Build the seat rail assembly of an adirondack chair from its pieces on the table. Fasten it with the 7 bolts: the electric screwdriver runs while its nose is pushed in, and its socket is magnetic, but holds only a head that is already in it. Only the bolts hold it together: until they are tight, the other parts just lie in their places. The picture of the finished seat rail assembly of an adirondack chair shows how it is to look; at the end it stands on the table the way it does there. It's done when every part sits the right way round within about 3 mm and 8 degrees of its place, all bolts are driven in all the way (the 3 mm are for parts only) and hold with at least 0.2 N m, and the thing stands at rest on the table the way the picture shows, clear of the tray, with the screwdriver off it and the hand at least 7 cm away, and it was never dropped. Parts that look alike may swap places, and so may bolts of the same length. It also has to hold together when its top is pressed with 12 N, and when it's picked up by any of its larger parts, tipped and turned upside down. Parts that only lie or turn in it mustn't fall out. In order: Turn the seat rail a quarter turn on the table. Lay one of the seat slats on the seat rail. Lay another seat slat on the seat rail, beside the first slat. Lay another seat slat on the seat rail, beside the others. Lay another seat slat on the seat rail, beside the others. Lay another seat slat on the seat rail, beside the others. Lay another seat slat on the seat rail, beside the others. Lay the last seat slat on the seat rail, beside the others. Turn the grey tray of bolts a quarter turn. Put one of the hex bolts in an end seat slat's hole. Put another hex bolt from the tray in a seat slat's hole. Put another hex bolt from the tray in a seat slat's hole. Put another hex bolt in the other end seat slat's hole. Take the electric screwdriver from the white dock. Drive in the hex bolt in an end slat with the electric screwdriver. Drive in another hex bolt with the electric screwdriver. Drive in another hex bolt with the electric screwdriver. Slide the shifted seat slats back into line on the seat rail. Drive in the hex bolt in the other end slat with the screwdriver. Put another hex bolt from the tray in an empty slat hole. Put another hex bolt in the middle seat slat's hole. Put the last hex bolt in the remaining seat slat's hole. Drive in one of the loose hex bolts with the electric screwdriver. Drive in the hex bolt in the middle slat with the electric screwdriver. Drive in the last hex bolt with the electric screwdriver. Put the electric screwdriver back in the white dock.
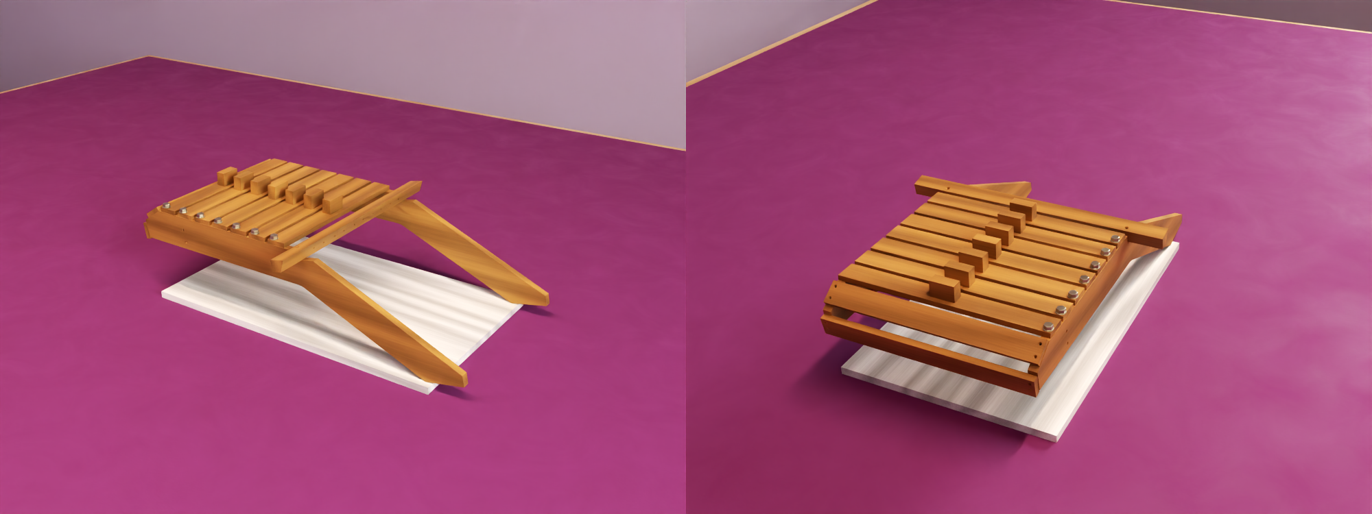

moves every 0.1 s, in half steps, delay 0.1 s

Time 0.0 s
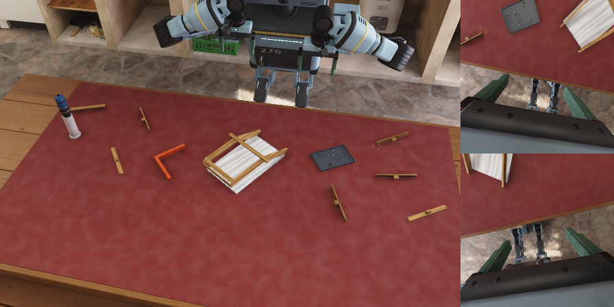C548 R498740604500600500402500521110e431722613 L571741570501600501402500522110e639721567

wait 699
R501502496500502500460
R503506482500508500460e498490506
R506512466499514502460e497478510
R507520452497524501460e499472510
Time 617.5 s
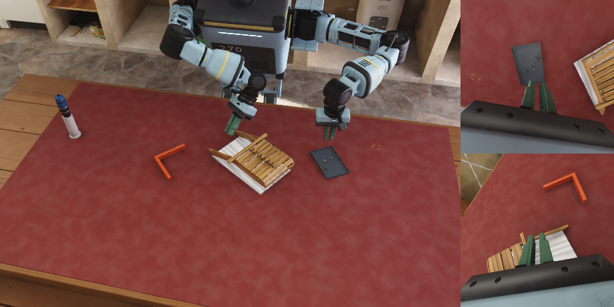C548 R489774524452575455449518584010e446700564 L579776517499600501400499506010e636715570

hold
hold
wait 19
R496498501500500500540
R480496504501500498540
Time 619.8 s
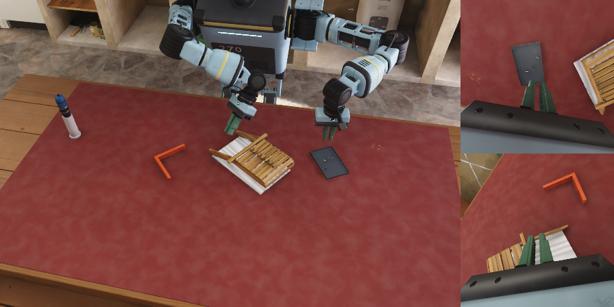C548 R489774525452575455449518584010e446700564 L579776517499600501400499506010e636715570

R459492510503500499540
R435488515503500497535
R414486520506500495500
R403484522506500494500
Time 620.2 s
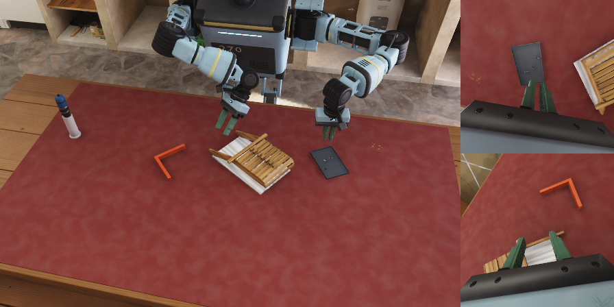C548 R480772527453577456449518584056e437698565 L579776517499600501400499506010e636715570

R401484524507500492500
R399484523509500492500
R399484523509502492500
R401486522509502490500e398486560
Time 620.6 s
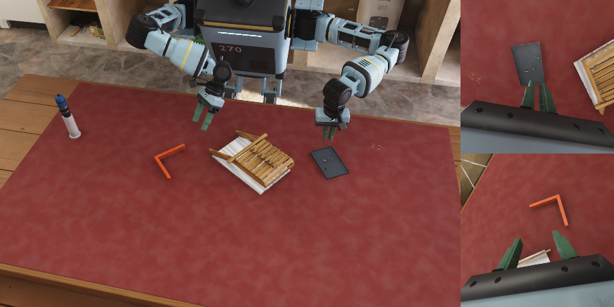C548 R459769532458581459450516585062e414693572 L579776517499600501400499506010e636715570

R403486522511500491500
R401484524511500491500
R396484524509500490500
R399484523509500490500
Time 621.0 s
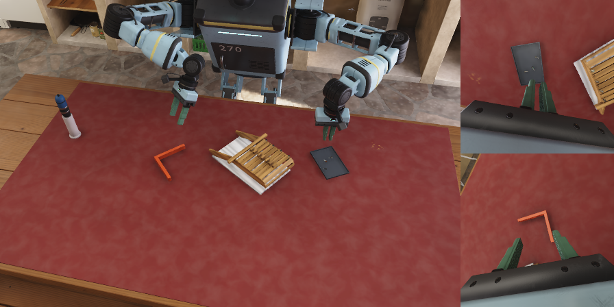C548 R437765537464587466451514586062e392692587 L579776517499600501400499506010e636715570

R406484521512500489500e432508586
R408486520512502489500
R406486521512502489500
R405486523512500489500
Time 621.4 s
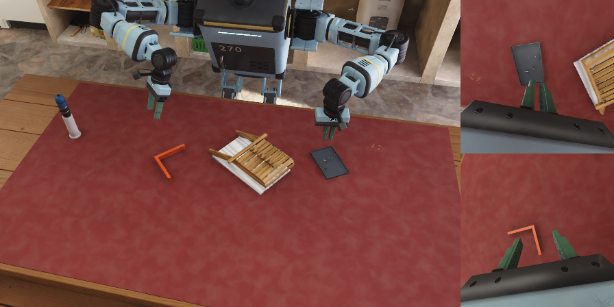C548 R416762541472592473452511587062e375694606 L579776517499600501400499506010e636715570

R405484523510500488500
R402484526511500491500
R397484527511500491500
R397482527511500491500
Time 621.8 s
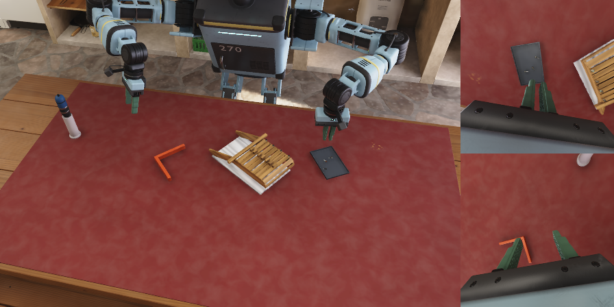C548 R395759547480596480453508588062e366701623 L579776517499600501400499506010e636715570

R399482527511502491500
R403482531509502490500
R404480533509500490500
R403480531509500490500
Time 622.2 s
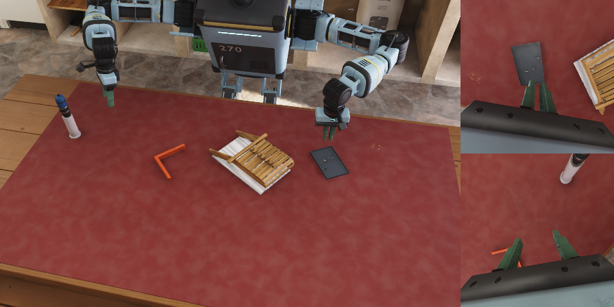C548 R374755553487598488454505589062e363706635 L579776517499600501400499506010e636715570

R402480526509500492500
R399482523509500492500
R397484522509500492500
R401490524508500494500e502488486
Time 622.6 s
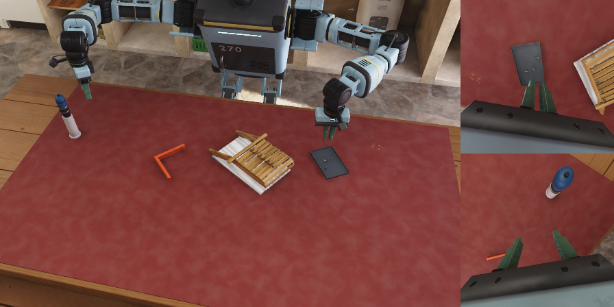C548 R352751559495600494454503589062e362708638 L579776517499600501400499506010e636715570

R407494523508500496500
R416496520505500497500
R430504516504500499500
R455514509502500501500
